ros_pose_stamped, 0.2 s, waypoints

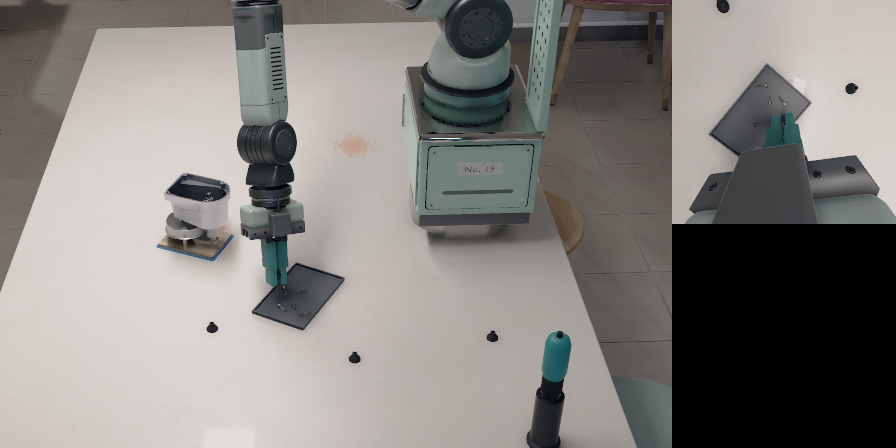R 340 244 44, -3 39 -92, 93 35 11, 6. Camera 282 1589 1091, -2 -82 -57, -100 4 -1
pose: {position: {x: 0.3399, y: 0.2437, z: 0.0444}, orientation: {x: -0.547, y: -0.813, z: -0.154, w: 0.125}}
gripper: {position: 0.0060}

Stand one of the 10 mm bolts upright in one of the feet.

pose: {position: {x: 0.3593, y: 0.2653, z: 0.0444}, orientation: {x: -0.499, y: -0.861, z: -0.097, w: 0.026}}
gripper: {position: 0.0002}
